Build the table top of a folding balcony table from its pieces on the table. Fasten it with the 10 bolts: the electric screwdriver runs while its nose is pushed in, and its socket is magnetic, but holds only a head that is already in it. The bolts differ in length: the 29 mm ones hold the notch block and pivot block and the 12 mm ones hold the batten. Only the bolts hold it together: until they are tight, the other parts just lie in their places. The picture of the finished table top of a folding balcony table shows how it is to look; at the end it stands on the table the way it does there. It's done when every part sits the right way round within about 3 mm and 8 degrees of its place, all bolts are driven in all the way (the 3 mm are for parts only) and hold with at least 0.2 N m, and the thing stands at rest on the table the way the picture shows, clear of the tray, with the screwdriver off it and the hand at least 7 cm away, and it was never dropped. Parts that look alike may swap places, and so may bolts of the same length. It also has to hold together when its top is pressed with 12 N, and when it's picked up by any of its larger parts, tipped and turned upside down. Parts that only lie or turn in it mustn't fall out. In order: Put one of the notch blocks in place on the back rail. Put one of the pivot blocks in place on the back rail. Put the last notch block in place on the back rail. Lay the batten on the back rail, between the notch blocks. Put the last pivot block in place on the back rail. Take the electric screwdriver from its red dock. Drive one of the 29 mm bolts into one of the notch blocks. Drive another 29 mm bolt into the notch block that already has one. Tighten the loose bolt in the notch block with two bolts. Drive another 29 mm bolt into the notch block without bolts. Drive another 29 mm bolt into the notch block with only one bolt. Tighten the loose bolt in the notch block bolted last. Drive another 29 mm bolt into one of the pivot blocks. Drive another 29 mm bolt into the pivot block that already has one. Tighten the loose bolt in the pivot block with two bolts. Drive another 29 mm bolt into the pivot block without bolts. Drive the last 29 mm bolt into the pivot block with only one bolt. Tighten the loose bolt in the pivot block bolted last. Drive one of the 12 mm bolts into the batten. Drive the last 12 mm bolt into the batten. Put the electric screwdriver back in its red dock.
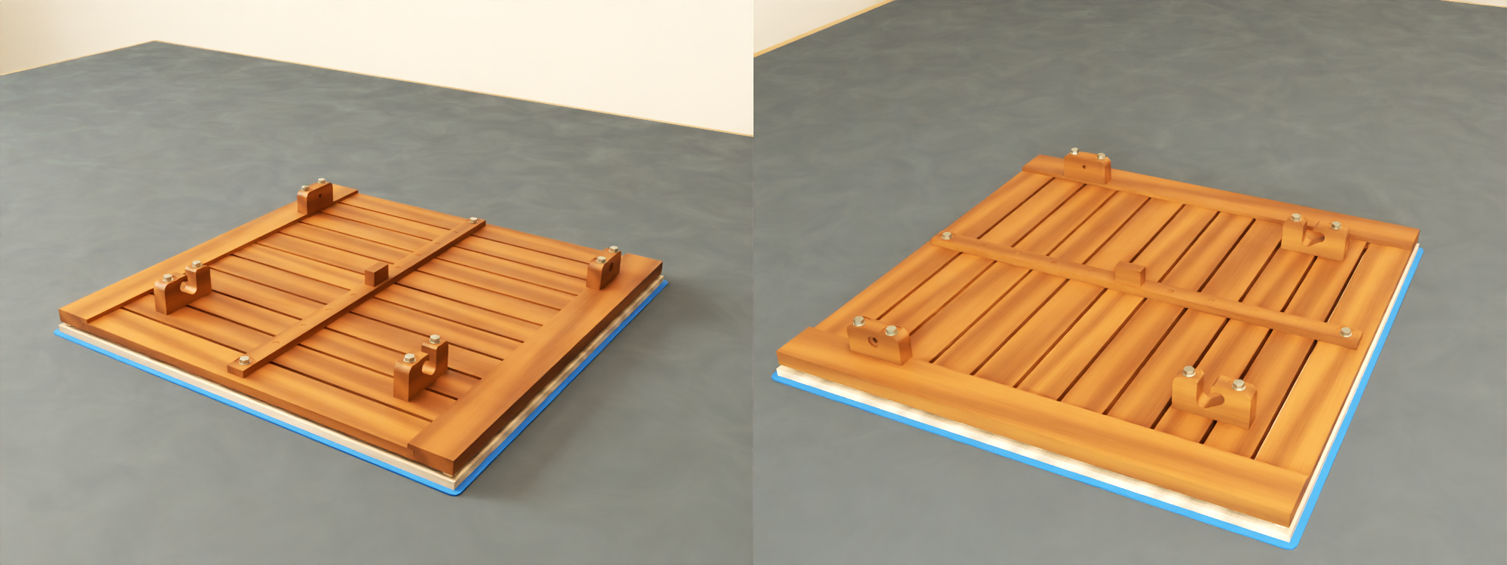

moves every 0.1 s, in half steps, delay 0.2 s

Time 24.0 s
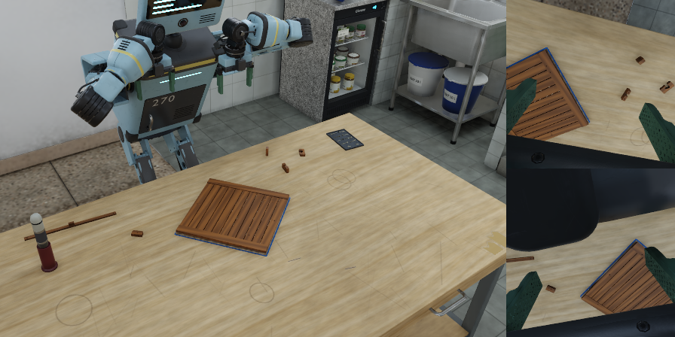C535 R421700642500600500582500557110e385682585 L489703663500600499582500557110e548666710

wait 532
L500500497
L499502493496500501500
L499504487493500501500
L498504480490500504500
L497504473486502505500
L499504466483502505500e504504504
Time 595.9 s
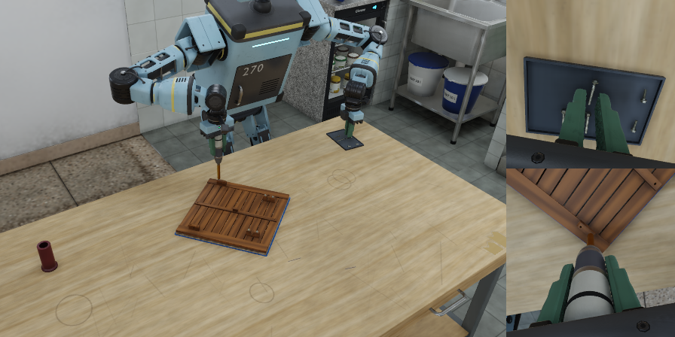C535 R475748627502600499418501443031e398689636 L611783720499600500538500407012e638699786

hold
hold
hold
hold
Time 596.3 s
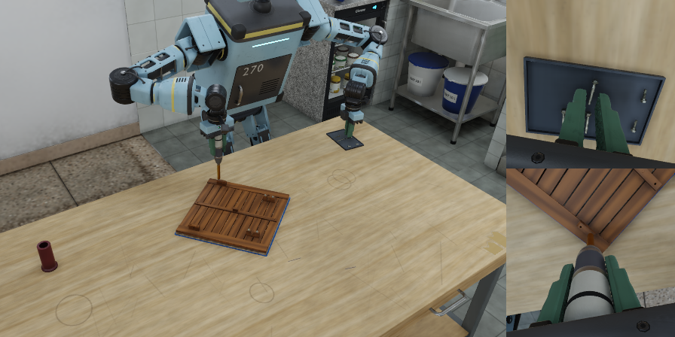C535 R475748627502600499418501443031e398689636 L611783720499600500538500407012e638699786

hold
hold
hold
hold
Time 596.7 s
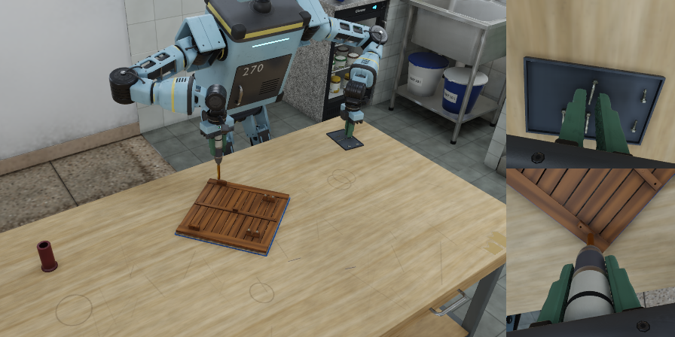C535 R475748627502600499418501443031e398689636 L611783720499600500538500407012e638699786

hold
hold
hold
hold
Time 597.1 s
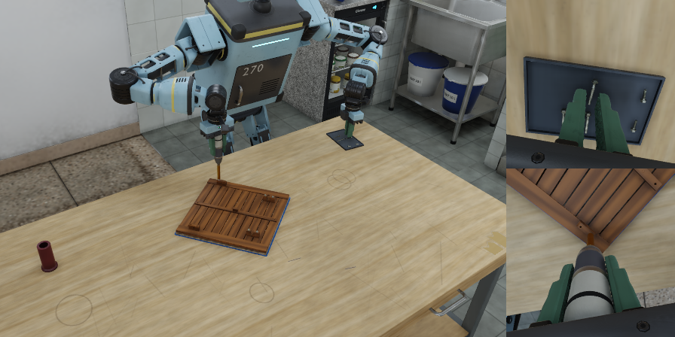C535 R475749627502600499418501443031e398689636 L611783720499600500538500407012e638699786

hold
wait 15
L500502500
L501504499
L503506500
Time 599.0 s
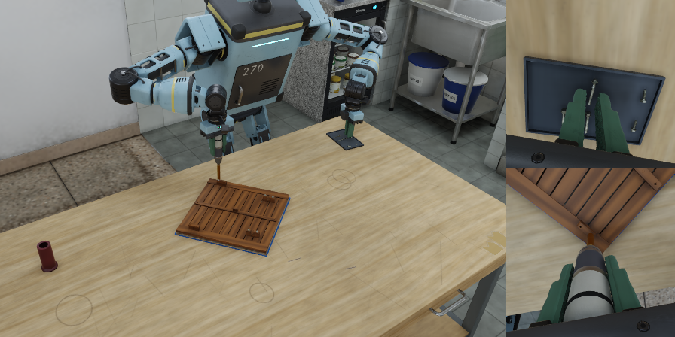C535 R475749627502600499418501443031e398689636 L611783720499600500538500407012e638699786

L503508500
hold
L500504500
L500506500
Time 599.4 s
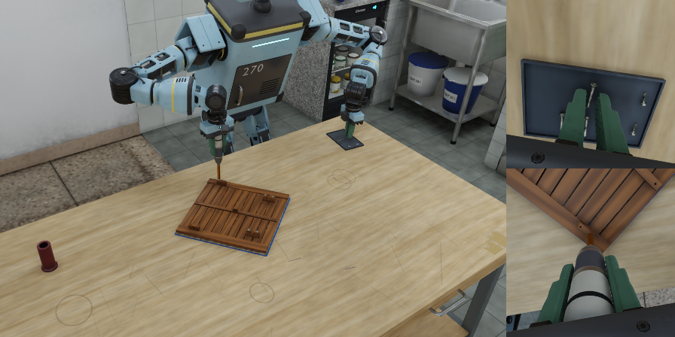C535 R475749627502600499418501443031e398689636 L611784720499600500538500407012e638700786

L500508500
L500506500
L500506500
L500506500
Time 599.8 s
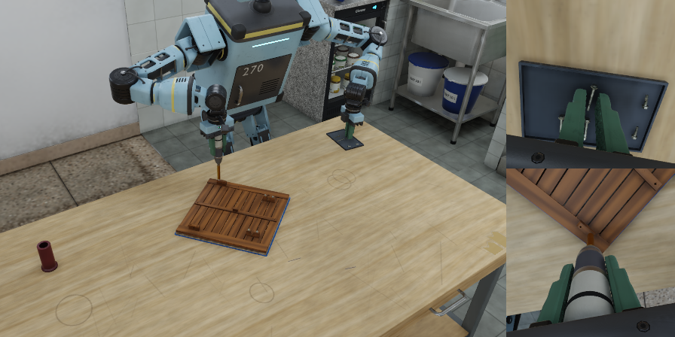C535 R475749627502600499418501443031e398689636 L611786720499600500538500407012e638700786

L500506500
L500506500
R500498500500500500500 L500500500
hold
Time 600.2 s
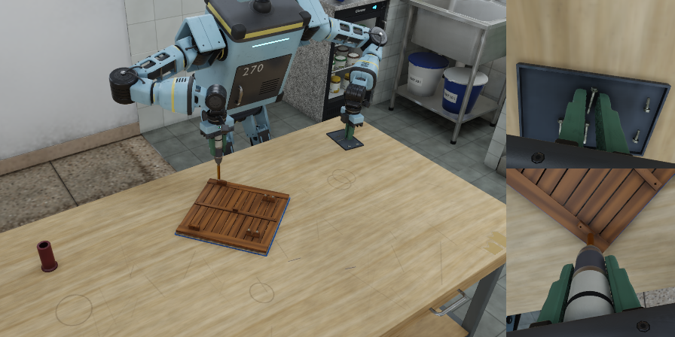C535 R475749627502600499418501443031e398689636 L612787720500600500538500407012e638700786

hold
hold
hold
hold
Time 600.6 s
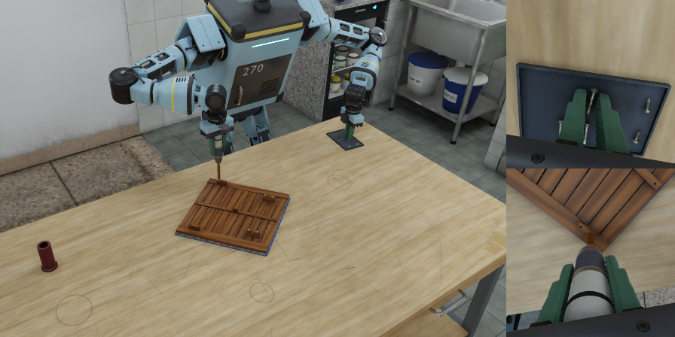C535 R475748627502600499418501443031e398689636 L612787720499600500538500407012e638700786

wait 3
L500500500500500500488
hold
R500498500 L500502500
R500496500
R499492501
R500488500
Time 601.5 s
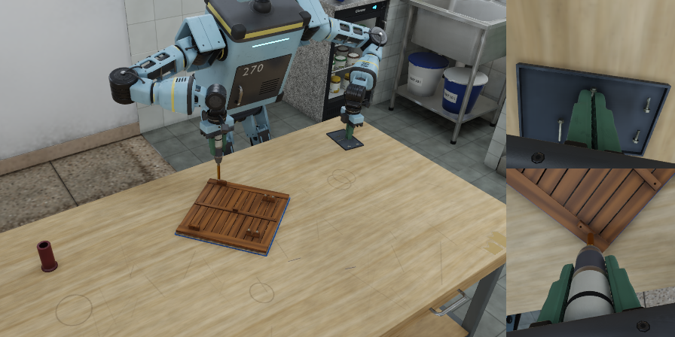C535 R475748627502600499418501443031e398689636 L612787720500600500538500407002e638700786

R500488500
R500492500
R500494500
hold
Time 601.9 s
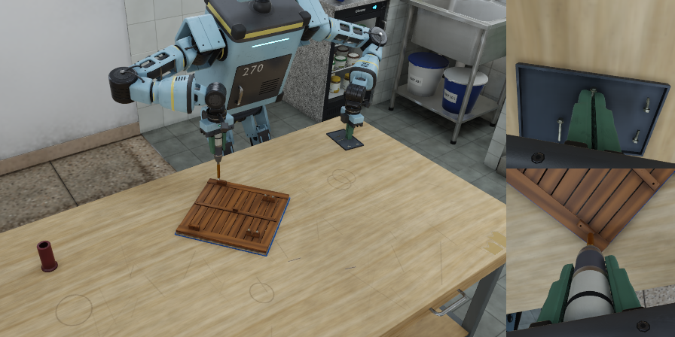C535 R475746628502600499418501443031e397688636 L612787720500600500538500407002e638700786

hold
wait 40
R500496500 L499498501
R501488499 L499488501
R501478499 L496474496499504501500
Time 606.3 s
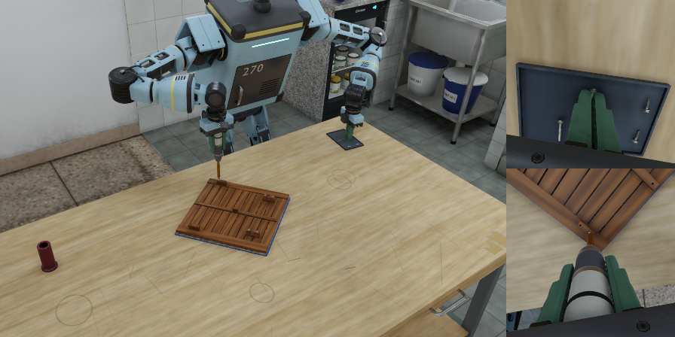C535 R475746627502600499418501443031e397688636 L611787720500600500538500407002e638700786

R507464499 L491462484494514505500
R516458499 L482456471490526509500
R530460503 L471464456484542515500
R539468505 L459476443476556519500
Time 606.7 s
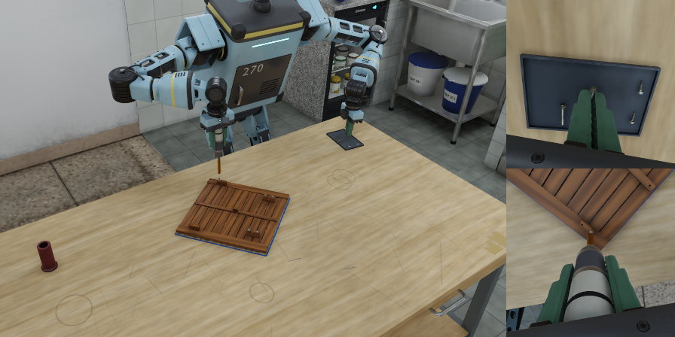C535 R477739627502600499418501443031e399688635 L609779717496600496528497404002e638698786

R549472504 L455482435471566521500
R556476506 L456484432465568521500
R558480507 L456484432459568518500
R558482507e567516464 L453482435455566513500e503508476
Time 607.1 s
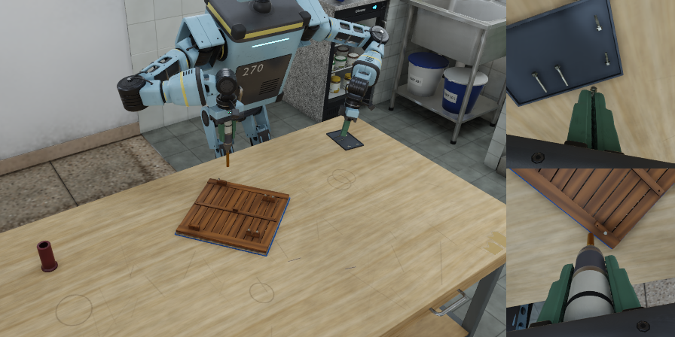C535 R487733628501600499418501443031e410694627 L600775704476595482484478404002e639699782

R559482506e566498465 L450480435453564510500
R559482506e564482467 L453478432449562508500
R559480506e561470469 L454478431446560506500
R556480509e558468475 L456480432442556504500
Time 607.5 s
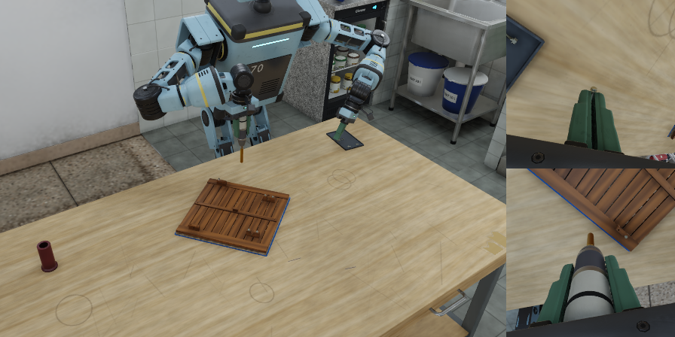C535 R500729630501600499418500443031e425694619 L590770689456583467446446435002e639702776

R552478507e555470480 L454480434439552501500
R551480506e553470482 L453480435436550498500
R555482504 L451480436434546495500
R559482506e560474486 L453478435431542495500
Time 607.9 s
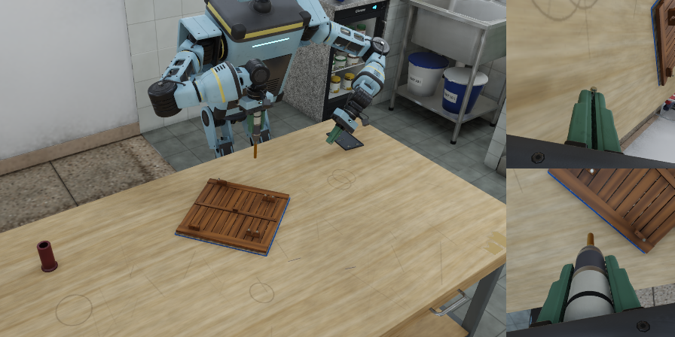C535 R511725631501600499418500443031e437687614 L580766674439565455431428490002e637709769

R559478506e559466490 L453476435427538493500
R556480506 L455478438425532492500
R555482507 L460482437424528490500
R555480510e558482499 L464480436426524489500
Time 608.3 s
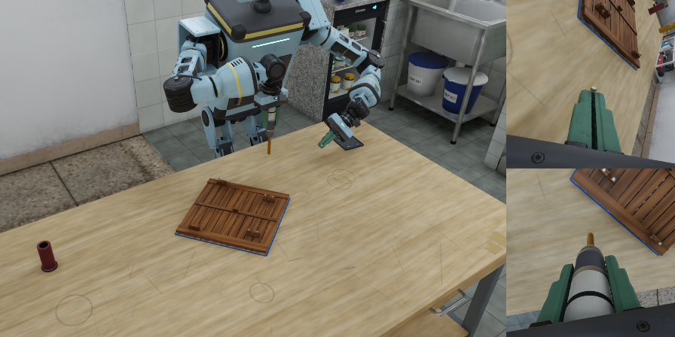C535 R524722632501600499418500443031e450682612 L569761660427542445433442545002e631722763

R555478507e554464500 L462478437424520487500
R554480506 L458478441428514489500
R553484509 L452486446442508490500
R553488511e553486509 L450488451458504492500
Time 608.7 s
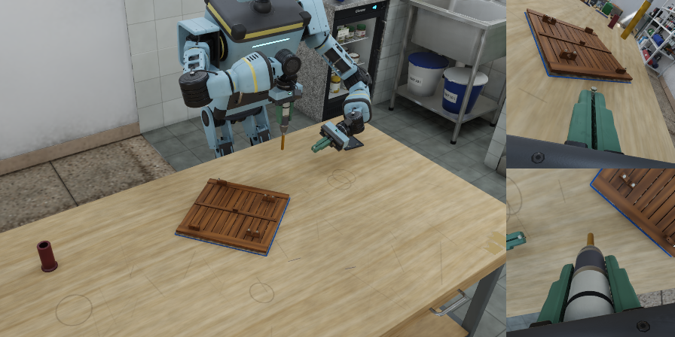C535 R536718634501600499418500443031e463677612 L561757647421516441439482577002e616739755

R549500515 L453496459478502496500
R542508516 L461500468492500500500
R528512513 L471504480
R515506508 L482502489499500499500
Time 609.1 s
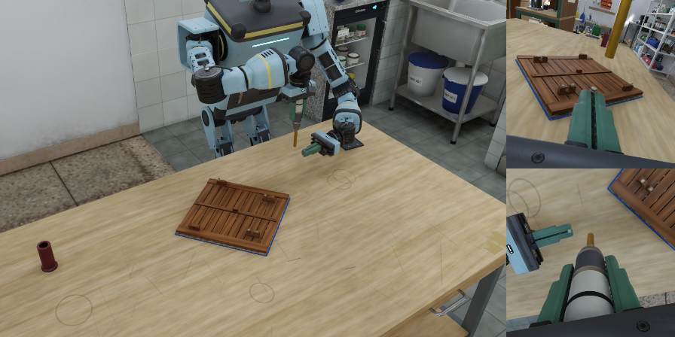C535 R546718637501600499418500443031e473676614 L551755637420507440440500580002e606745746

R505502506 L492502497
hold
L500500500
hold
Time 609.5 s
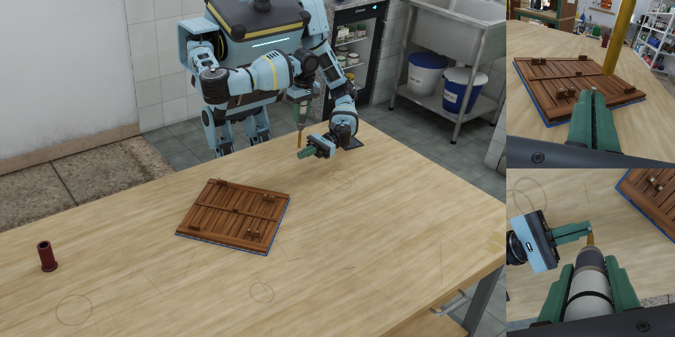C535 R548719638501600499418500443031e475676614 L549756636420507440440501580002e605745745

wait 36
R501498499
R502502496
R503506495
R503506495
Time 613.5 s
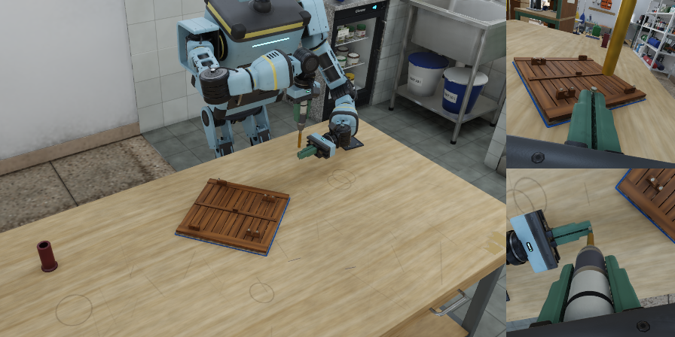C535 R549719638501600499418500443031e475677614 L549756636420507440440501580002e605745745

R503504497
R503506497
R503506497
R503506497
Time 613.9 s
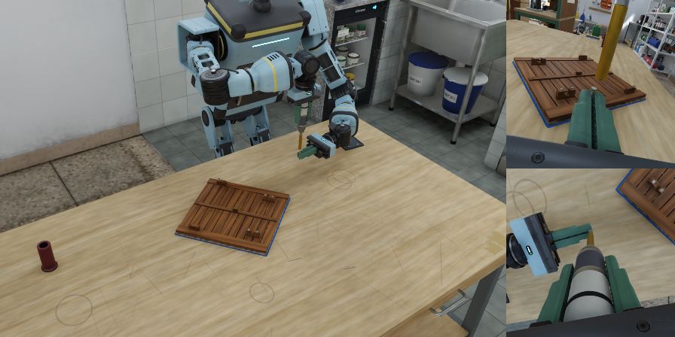C535 R549721637501600499418500443031e476677614 L549756636420507440440501580002e605745745

R503506497
R502506496
R502506496
hold
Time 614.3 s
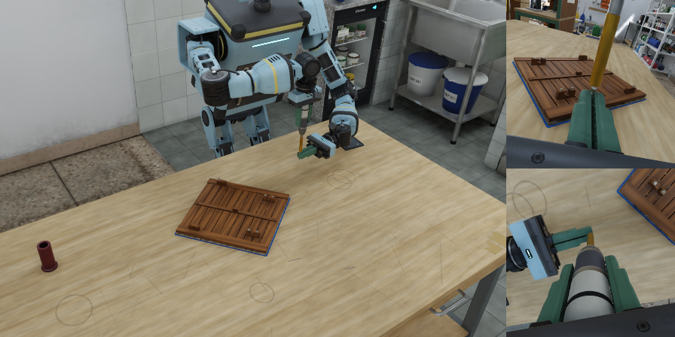C535 R550722636501600499418500443031e476678615 L549756636420507440440501580002e605745745

R500502500
R500500503
R500500506
R500500506
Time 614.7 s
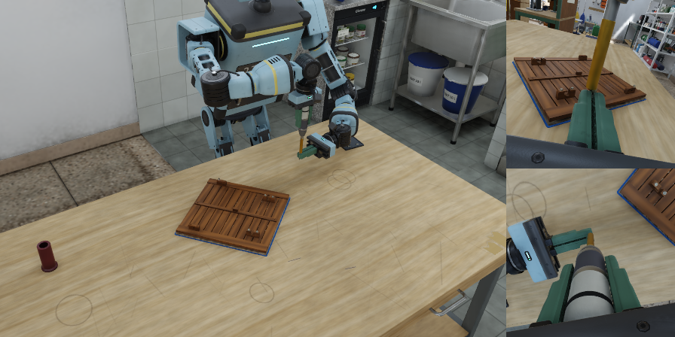C535 R550723636501600499418500443031e476679615 L549756636420507440440500580002e605745745

R498500504
R496498501
R494498500
R496498498
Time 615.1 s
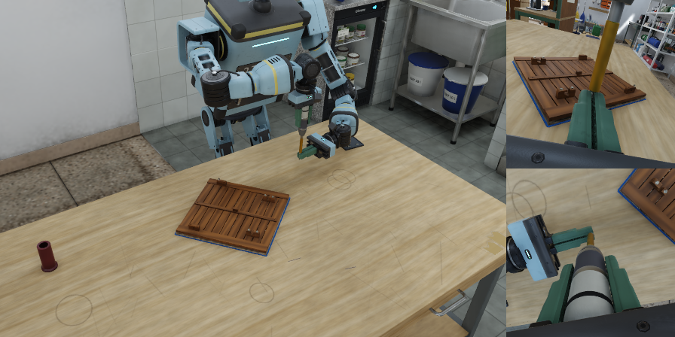C535 R549723637501600499418500443031e476679615 L549756636420507440440500580002e605745744

R499500496
R502500496
R503500497
R504500499
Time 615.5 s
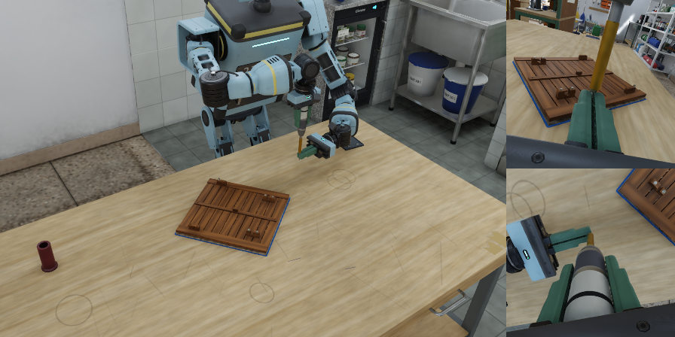C535 R549723636501600499418501443031e475679614 L549756636420507440440500580002e605745744

R504502502
R503502503
R500502506
R498500504
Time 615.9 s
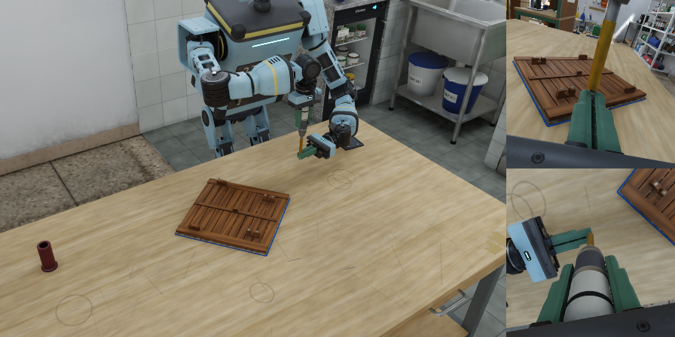C535 R550723636501600499418500443031e476679615 L549756636420507440440500580002e605745745

R497500503
R497500500501500501500
R496502498
R497504497
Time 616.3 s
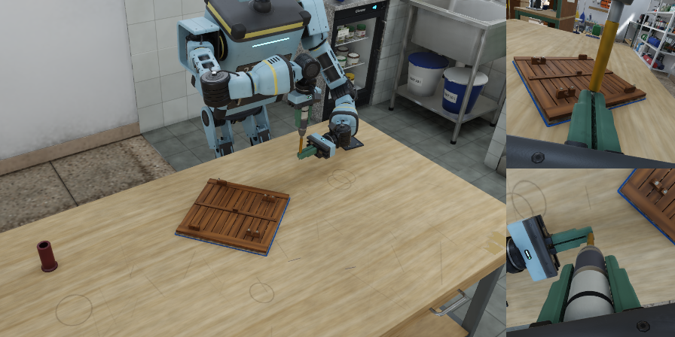C535 R549723637501600499418500443031e476679615 L549756636420507440440501580002e605745744

hold
R501504499 L500496500
R503506500
R501508501
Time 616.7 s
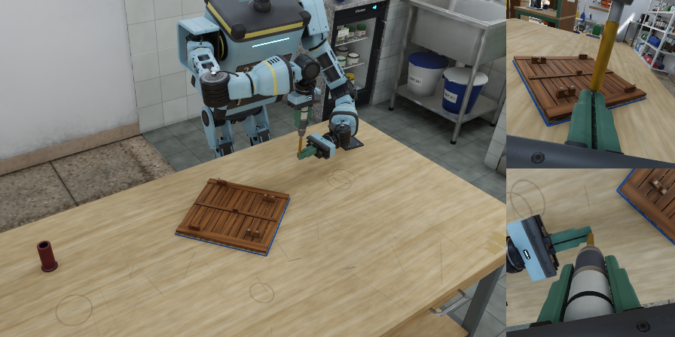C535 R549723636501600499418500443031e475679614 L549756636420508440440500580002e605745744

R501510501
R500512500
R500512500
hold
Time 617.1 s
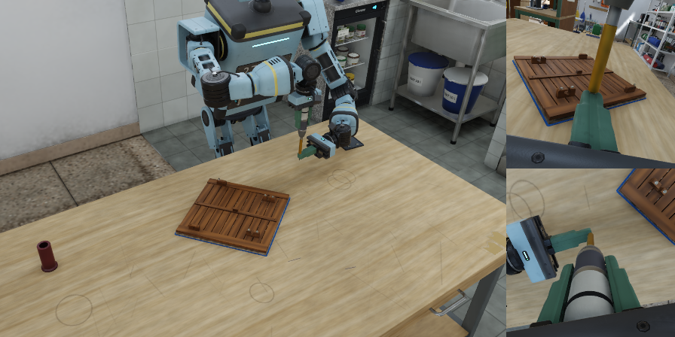C535 R550725637500600499418500443031e476680615 L549756636420508440440500580000e605745744

R500506500
R500500500
R499498501
hold
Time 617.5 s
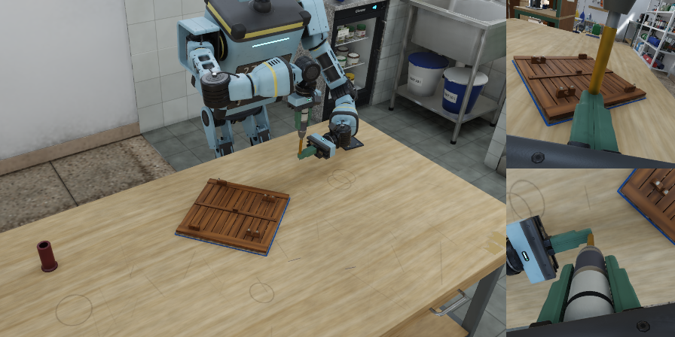C535 R550725637501600499418500443031e476680615 L549756636420508441440500580000e605745744

hold
hold
hold
hold
hold
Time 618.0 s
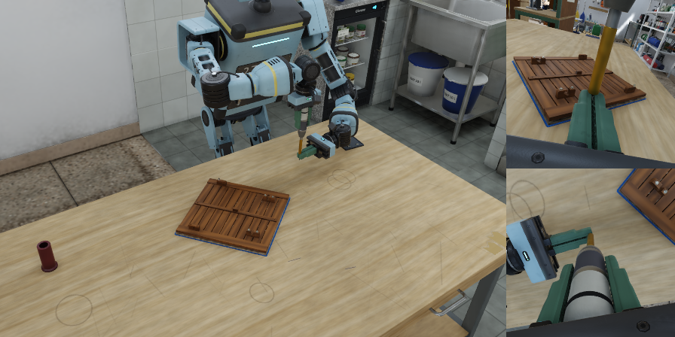C535 R550725637501600499418500443031e476680615 L549756636420507441440500580002e605745744

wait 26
L500498500500500500514
L500498500500500500510
hold
hold
hold
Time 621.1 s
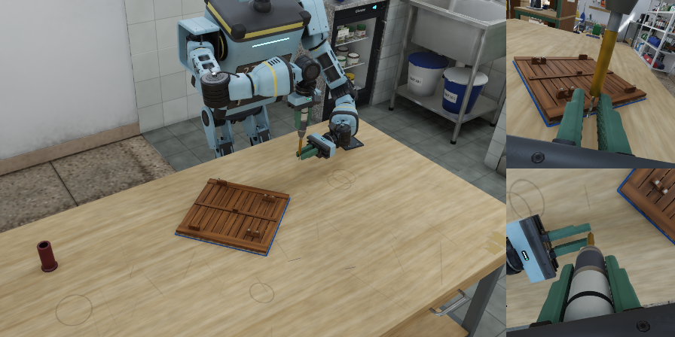C535 R549725637501600499418500443031e476680615 L549756636420508441440501580012e605745744

L505500503
L514498509
L530496521
L548496535501500501500
R499498499 L557500548511500503500
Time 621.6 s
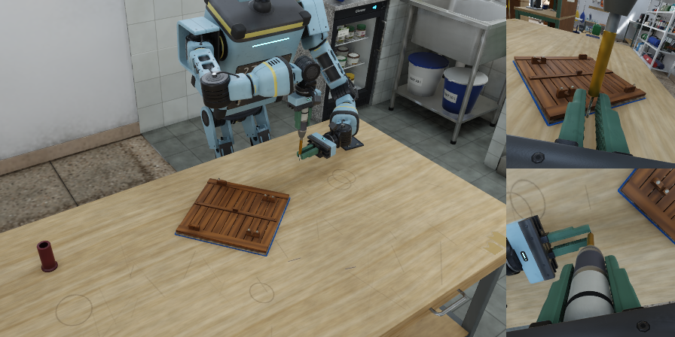C535 R549725637501600500418501443031e475680614 L552755638420508440440501580012e607744747

R496494498 L558502556522498504500
R479494497 L551506557539494508500
R459496496 L542512556558490510500
R435500494 L535516554570486512500
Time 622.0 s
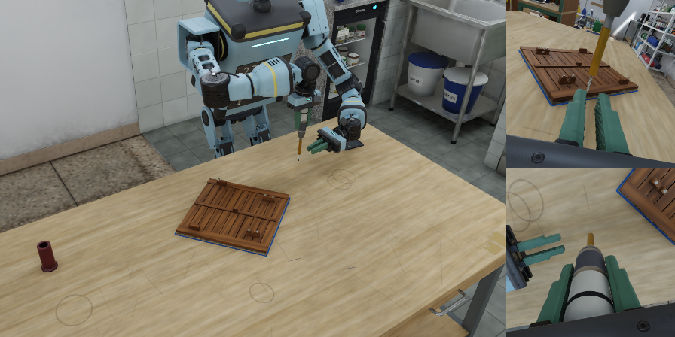C535 R549725636501600499418500443031e474680614 L563755648421513440439489579012e616739758

R416504490 L532518554576480513500
R407508484 L531520556576476513500
R409510482 L530518554574472511500
R410510487e405500505 L530518554572468511500e545422514
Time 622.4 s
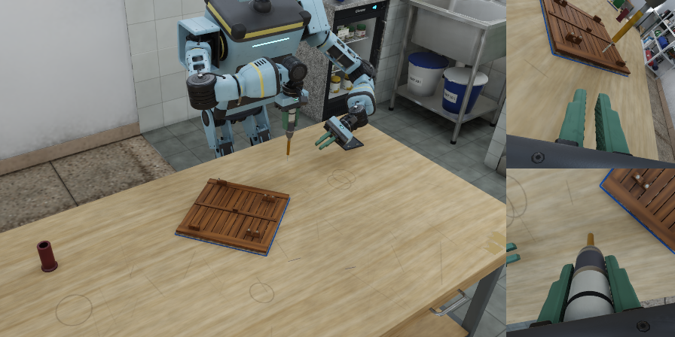C535 R533725634501600499418500443031e457681612 L570759660426536444434448554012e630723765

R414508491 L528516553567464509500
R413506492 L527516551565462506500
R410504489 L526514550563458505500
R407506486 L528514550562454503500
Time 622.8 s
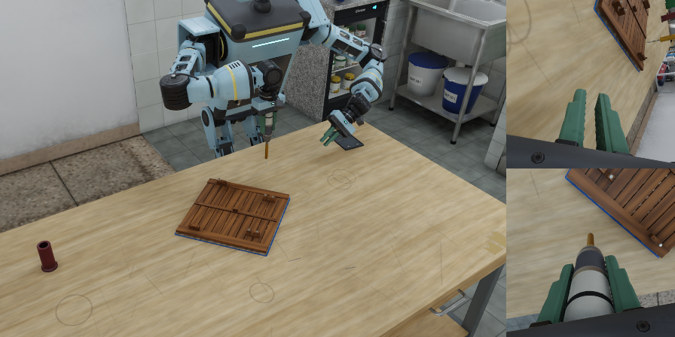C535 R514728632501600499418500443031e436682614 L576763671436559451431427503012e638708769

R406512485 L530514551559450500500
R409518485 L530516554558446499500
R417524486 L534516559557442497500
R434526486 L536516561554438497500
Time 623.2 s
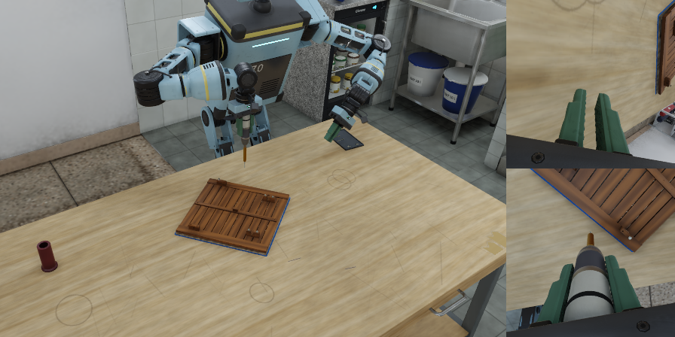C535 R494730629501600499418500443031e414682623 L583766682450578461442437448012e640702772

R457528491 L536514561550434493500
R476528497 L536514561547432490500
R490522501 L535516560543430485500
R499514501 L535516560539430484500e501494504
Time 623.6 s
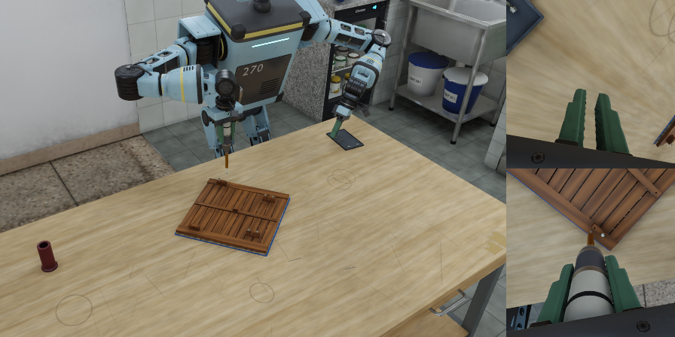C535 R482736626501600499418500443031e403682630 L590769696469592475475467409012e640699777

L534516559535430482500
R501500501 L532518554531432480500
L524524545522444483500
L518530532515460487500
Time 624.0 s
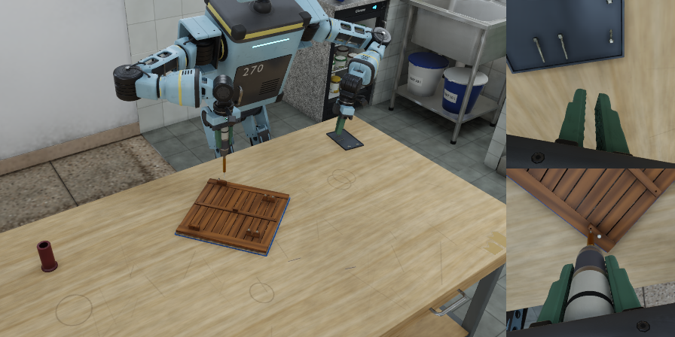C535 R481739626501600499418500443031e403683630 L598772709490599491524494403012e640699778

L510538520509478492500
L504540507504492496500
L500532503
L500520500
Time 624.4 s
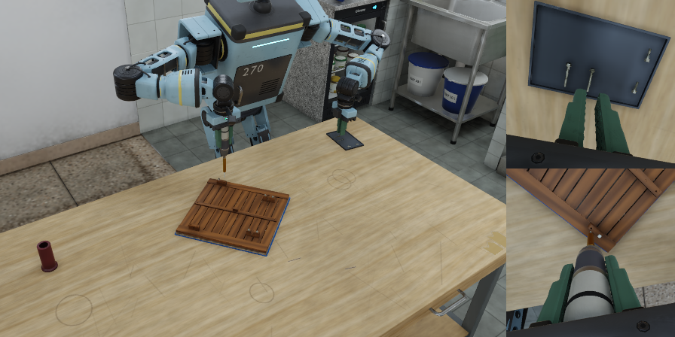C535 R481739626501600499418500443031e403683630 L601781715500600500548500412012e639702778

L500508500
hold
hold
hold
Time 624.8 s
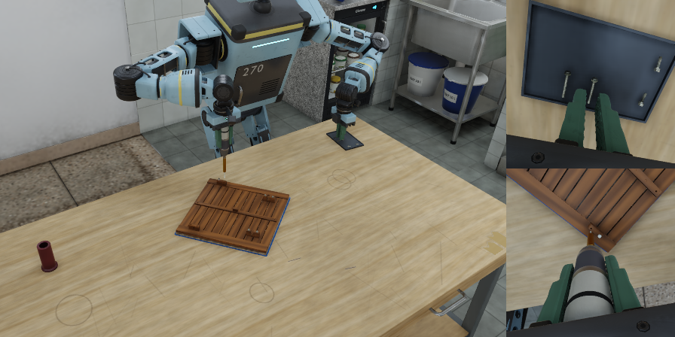C535 R481739626501600499418500443031e403683630 L601783715500600500547500412012e639704777

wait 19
R500500497
R500502494
R502504493
R502504496
R501504499
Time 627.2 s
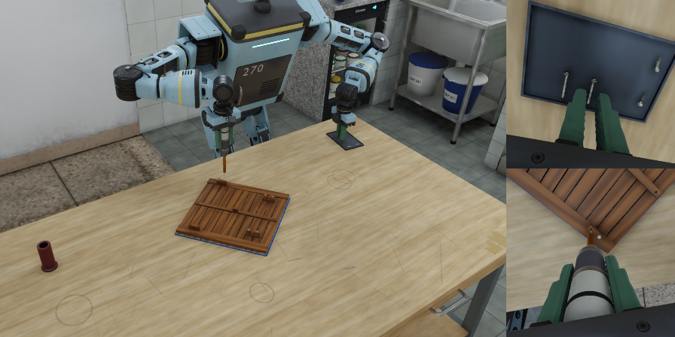C535 R481740626501600499418500443031e403683630 L601783715500600500547500412012e639704777

R501504499
R500504500e500494500
R500504500
R500502500
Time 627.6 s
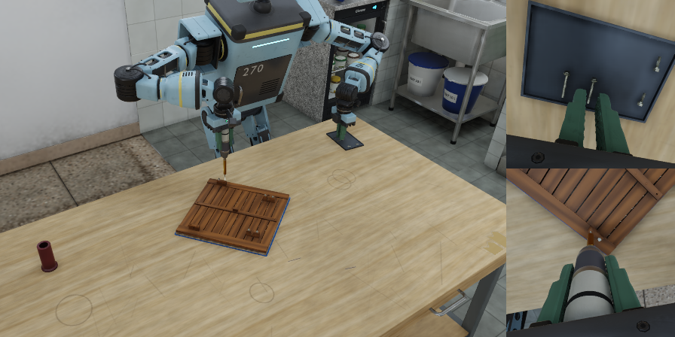C535 R481741625501600499418500443031e404683630 L601783715500600500547500412012e639703777

R500504503
R500504503 L500500500
R500498500
hold
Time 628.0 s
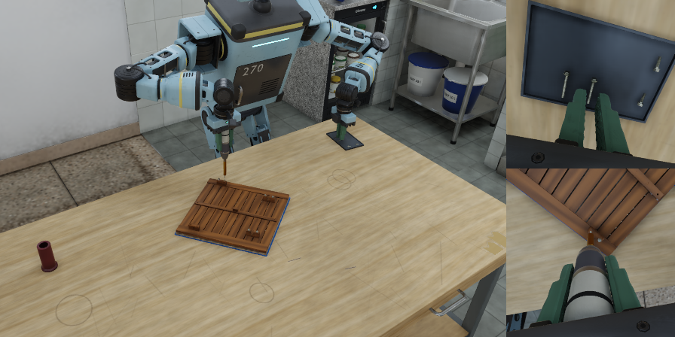C535 R481742625501600499418500443031e404683630 L601783715500600500547500412012e639703777

hold
hold
hold
hold
